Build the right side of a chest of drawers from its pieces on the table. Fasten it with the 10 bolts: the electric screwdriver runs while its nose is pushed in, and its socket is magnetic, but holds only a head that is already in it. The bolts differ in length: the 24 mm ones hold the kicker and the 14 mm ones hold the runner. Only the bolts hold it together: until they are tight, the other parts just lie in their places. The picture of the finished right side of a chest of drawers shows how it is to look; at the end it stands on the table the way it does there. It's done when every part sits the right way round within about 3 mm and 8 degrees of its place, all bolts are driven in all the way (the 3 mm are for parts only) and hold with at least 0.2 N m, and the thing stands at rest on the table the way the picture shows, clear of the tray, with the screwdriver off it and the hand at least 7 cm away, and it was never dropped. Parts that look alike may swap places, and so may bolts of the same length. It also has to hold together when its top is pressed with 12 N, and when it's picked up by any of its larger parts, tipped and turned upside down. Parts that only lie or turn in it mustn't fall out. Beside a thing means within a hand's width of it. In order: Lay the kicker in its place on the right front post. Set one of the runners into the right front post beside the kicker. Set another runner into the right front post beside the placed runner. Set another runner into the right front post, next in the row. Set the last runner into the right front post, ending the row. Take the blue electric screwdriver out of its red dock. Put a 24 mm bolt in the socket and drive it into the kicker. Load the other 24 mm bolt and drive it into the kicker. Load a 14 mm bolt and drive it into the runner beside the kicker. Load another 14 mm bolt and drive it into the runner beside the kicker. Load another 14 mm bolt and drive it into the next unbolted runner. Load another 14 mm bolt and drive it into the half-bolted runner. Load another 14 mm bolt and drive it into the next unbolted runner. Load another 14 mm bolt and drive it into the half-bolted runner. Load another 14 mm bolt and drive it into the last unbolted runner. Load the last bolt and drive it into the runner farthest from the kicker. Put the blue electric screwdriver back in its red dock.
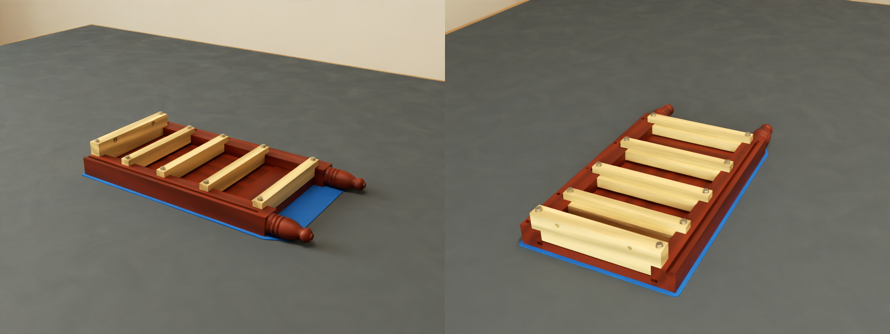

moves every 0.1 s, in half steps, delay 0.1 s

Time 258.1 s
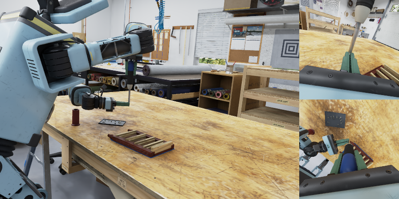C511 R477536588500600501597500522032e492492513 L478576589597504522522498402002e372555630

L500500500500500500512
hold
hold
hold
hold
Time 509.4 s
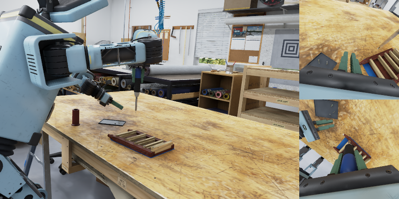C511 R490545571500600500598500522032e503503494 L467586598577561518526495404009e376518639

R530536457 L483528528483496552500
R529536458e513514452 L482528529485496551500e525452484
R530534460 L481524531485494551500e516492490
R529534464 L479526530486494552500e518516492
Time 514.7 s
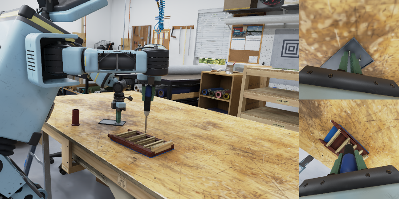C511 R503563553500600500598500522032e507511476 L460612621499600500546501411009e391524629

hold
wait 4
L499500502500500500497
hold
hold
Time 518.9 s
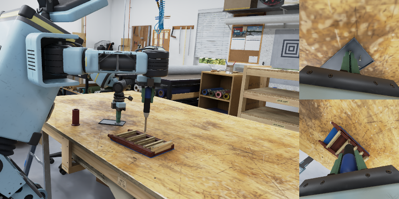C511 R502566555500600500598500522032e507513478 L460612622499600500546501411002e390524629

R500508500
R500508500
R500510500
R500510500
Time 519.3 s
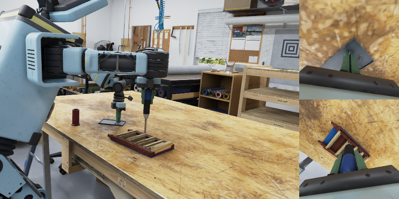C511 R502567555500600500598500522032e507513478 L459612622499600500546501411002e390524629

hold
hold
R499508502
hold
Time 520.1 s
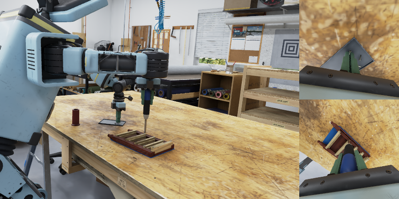C511 R502567555500600500598500522032e507513477 L459612622499600500546501411002e390524629

R501508498
R501510498
hold
R502508501
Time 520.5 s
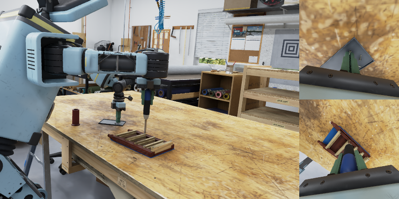C511 R502568554500600500598500522032e507514477 L459612622499600500546501411002e390524629

R500508503
R499508502
R497510500
R498508499
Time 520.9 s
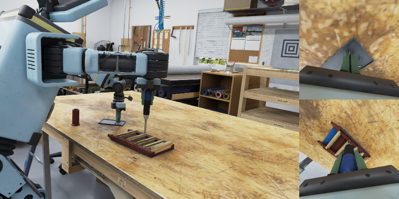C511 R502568555500600499598500522032e507514478 L459612622499600500546501411002e390524629

R501508498
R501508498
hold
R500510500
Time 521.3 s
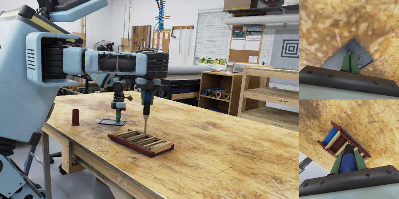C511 R502568555500600500598500522032e507514478 L459612622499600500546501411002e390524629

hold
hold
hold
hold
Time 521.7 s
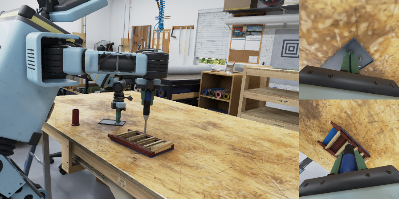C511 R502568555500600500598500522032e507514478 L459612622499600500546501411002e390524629

hold
Re493596505
hold
hold
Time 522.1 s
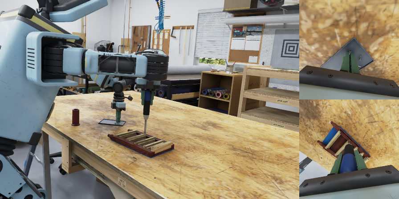C511 R502568555501600499597500523032e506524479 L459612622499600500546501411002e390524629

hold
hold
hold
hold
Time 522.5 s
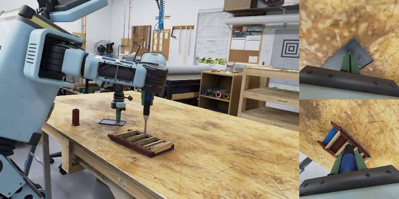C511 R502568555500600500598500522032e506525479 L459612622499600500546501411002e390524629

L500498500
R500504500 L500490500
R498500499 L501482498501500498500
R498496499 L502472491502502491500
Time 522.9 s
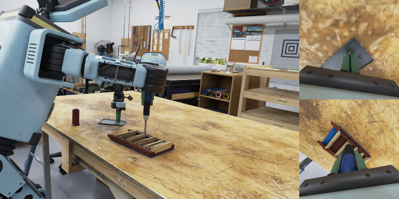C511 R502568555500600500598500522032e506525479 L459611622500600501546501411002e390523630

R501490498 L506466484506504478500
R500480500 L512464474510506464500
R499466502 L515468465513506455500
R493462508 L514470459513508452500
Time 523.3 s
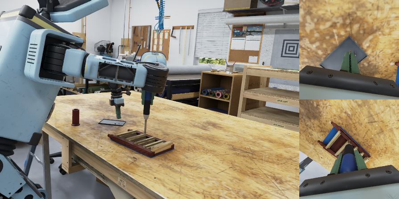C511 R502565555500600500598500522032e506524479 L462604617520598506542497409002e383516635

R487464518e500470518 L513472458512508450500
R478460528e499460528 L514470459515508449500
R471456536 L513468461517508451500
R466456542e492458546 L517466459518508449500
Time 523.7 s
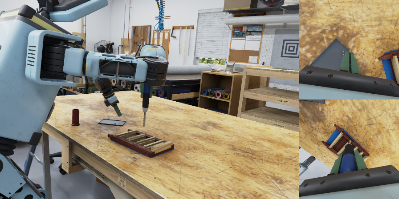C511 R498557559500600500598500522032e506517485 L464597608555582513534492406002e375519639

R465452549 L519462458518506446500
R465452549e485454551 L517460456518506446500
R465454546e482448548 L513460458521504446500
R465450546 L510458458522502448500
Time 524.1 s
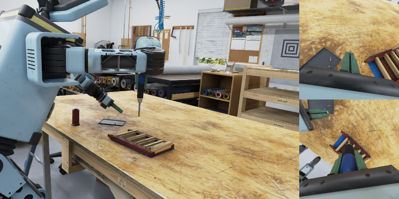C511 R491547570500600499598501522032e502506497 L468588598583552518526492404002e371533639

R463450548e475462550 L510458455521502449500
R462454549e471452549 L512464462520502453500
R465454549 L517466472516500461500
R471464542 L526476486511500475500
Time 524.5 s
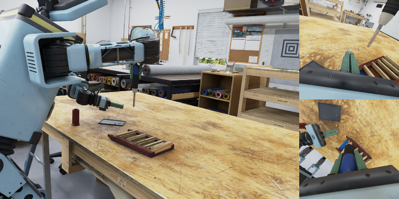C511 R483537580500600499598500522032e496497508 L470579589596516521522496403002e373545634

R478472531 L535482499508500488500
R488486519 L530490505
R494496510 L520494504
L510496504
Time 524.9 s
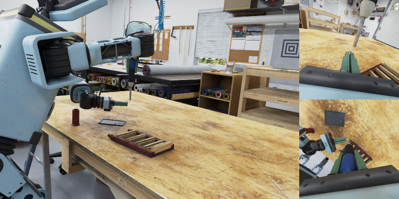C511 R479532587500600500598500522032e493495513 L476576588597507522522498402002e376545632

hold
hold
hold
hold
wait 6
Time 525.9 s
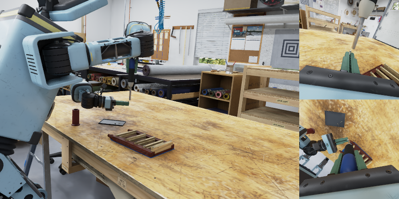C511 R479532587500600500597500522032e493495513 L477575589597507522522499402002e376545632

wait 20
R499498502
R495498503
R490500505
R490502505
R495502503
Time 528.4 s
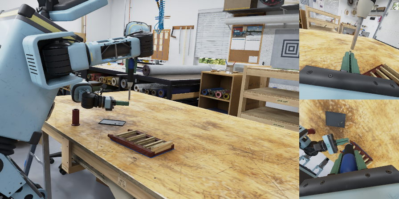C511 R477533588500600500597500522032e492495514 L477575589597507522522499402002e376545632

hold
hold
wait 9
R500502500
R500506500
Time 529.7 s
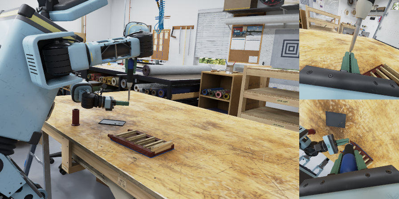C511 R477533588500600500597500522032e492496515 L477575589597507522522499402002e376545632

R500508500
R500508500
R500510500e503498497
R500510500 L500494500500500497500e503500503
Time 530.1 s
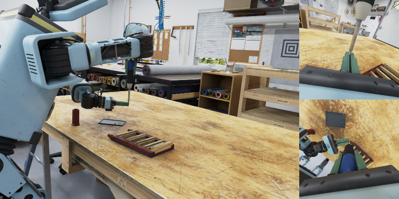C511 R477535588499600500597501522032e492496514 L477576589597508522522499402002e377546632

R500508500
R502502501 L504486501501500496505
R501518498 L500504497
L500496500
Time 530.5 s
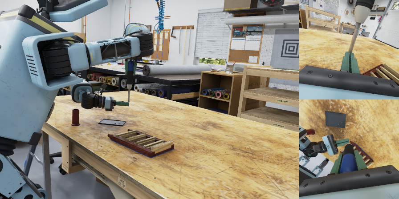C511 R477536588499600500597501522032e492495514 L477576589597507522522498402002e377545632

hold
R500502500
R500498500
R500496500
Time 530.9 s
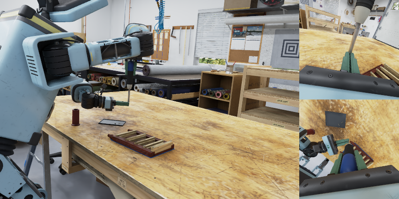C511 R477535588499600500597501522032e492495514 L477575589597507522522498402001e377545632

R500496500
hold
R500500500
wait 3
L498500499500500500514
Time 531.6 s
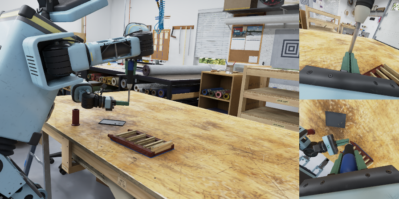C511 R477535588499600500597501522032e492495514 L477575589597506522522498402001e377545632

L500500500500500500512
hold
hold
L498502499
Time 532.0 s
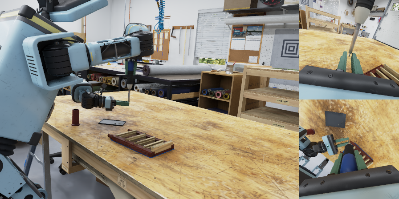C511 R477535588500600500597500522032e492495514 L477575589597506522522498402013e377545632

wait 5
R500496500
R500494500
R500490500
R500484500
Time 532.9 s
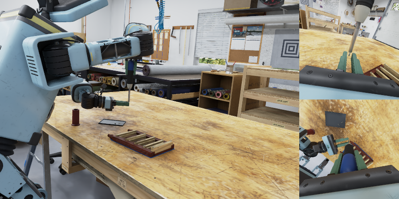C511 R477535588500600500598500522032e492494514 L477575589597506522522498402013e377545632

R498482499
R498480499
R499480502
R499482502
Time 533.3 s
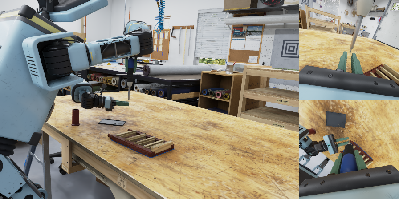C511 R477531588500600500598500522032e491492514 L477575589597506522522498402013e377545632

R499488502
R500492500
hold
hold
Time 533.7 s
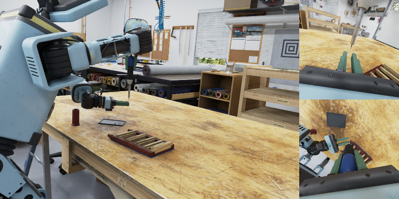C511 R477529588500600500597500522032e491492515 L477575589597506522522498402013e377545632

hold
hold
hold
hold
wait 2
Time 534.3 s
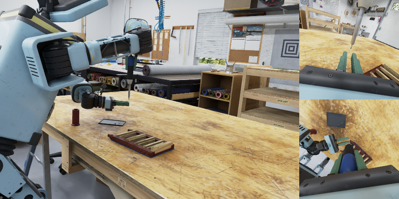C511 R477529588500600500597500522032e491492515 L477575589597506522522498402013e377545632

hold
hold
hold
hold
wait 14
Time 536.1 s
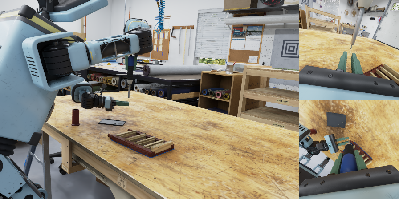C511 R477529588500600500597500522032e491492515 L477575589597506522522498402013e377545632

hold
hold
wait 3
R498500499 L497500500
R499502492 L489500498
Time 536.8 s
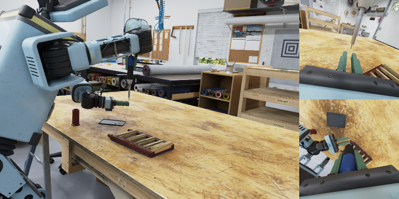C511 R477529588500600500597500522032e491492515 L477575589597506522522498402013e377545632

R500506484 L478500494497500500495
R503512473 L470502495486498504500
R505518461 L467504501472496505500
R504524450 L481510507451492507500
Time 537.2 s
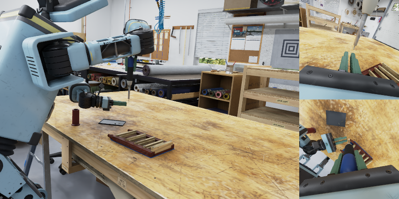C511 R477531584500600500598500522032e495494509 L472576588597510522523491403007e372546634

R504528445 L494516513434488511500e476506509
R506530442 L497520516424484513500
R507530440 L498520517423480515500
R506528439 L498520517426474515500
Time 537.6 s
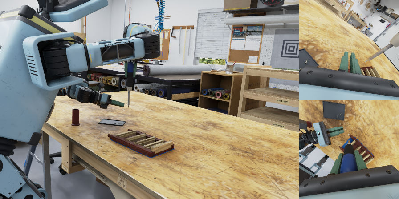C511 R478538571500600500598500522032e501498497 L470579591593530522535448422007e367548635

R506528439 L498518520426470515500e492506501
R506530439 L500518518429466514500
R506530439 L500516518430462516500
R506528439 L498518517432458517500
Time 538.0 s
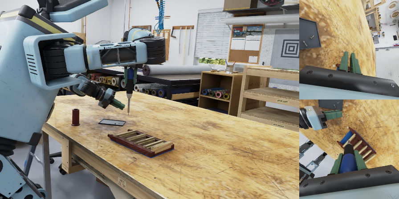C511 R479545558500600500597500522032e505502484 L470584595583553520556423471007e366551634

R505528440 L498518517437456517500
R503528442 L498518517439452518500
R504526445 L495518517440448519500e515510486
R504526447 L495518517446444519500
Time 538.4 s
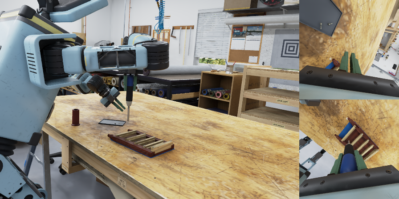C511 R480552545500600500598500522032e507506471 L470588599567572516566432531007e368554632

R503526452 L495518517450440520500
R500528457 L495518514452438522500
R501526466 L495514514456436523500
R503522473 L495514517460434524500
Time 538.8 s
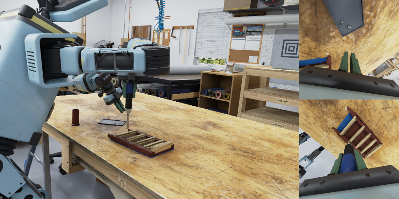C511 R481558534500600500597500522032e506510461 L469591603548587512548463580007e374557627

R503516479 L495514517465432522500
R502508486 L495516517469430523500e535500478
R501504493 L495514517472428526500
R500502497 L495510517476428527500
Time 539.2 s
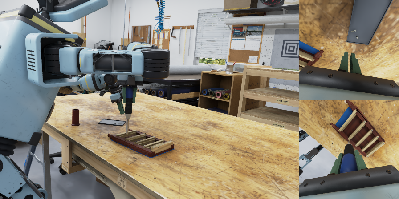C511 R481562530500600500598500522032e506511457 L468595607526596507503492600007e381558621

L495514517482428527500
R500498500 L497518521487436523500
L499524523493450520500
L500534527497470513500
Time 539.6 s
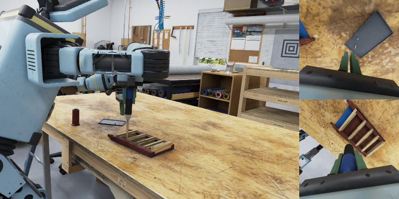C511 R481562530500600500598500522032e506512457 L467598611504600502454501589007e389557615

L502542528498486506500
L502534525
L502520515
L502510507
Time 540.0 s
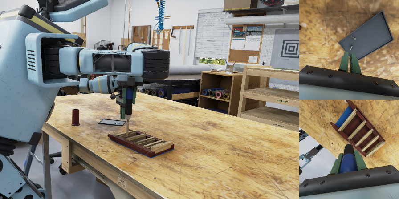C511 R481562530500600500598500522032e506512457 L467606616499600500445500583007e391557614

hold
hold
hold
hold
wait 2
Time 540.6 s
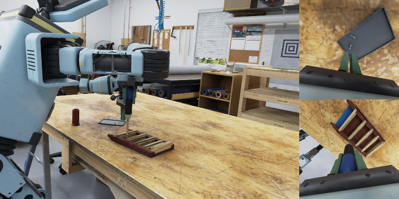C511 R481562530500600500598500522032e506512457 L467607617500600500445500583007e390557614

hold
hold
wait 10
L498502499
L496506499
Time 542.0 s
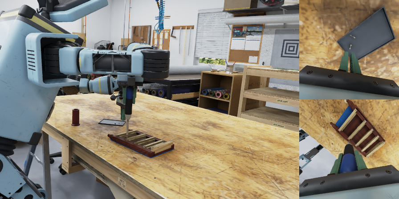C511 R481562530500600500598500522032e506512457 L467607617500600500445500583007e390557614

L494508498
L493506496
L493506496
L493508499
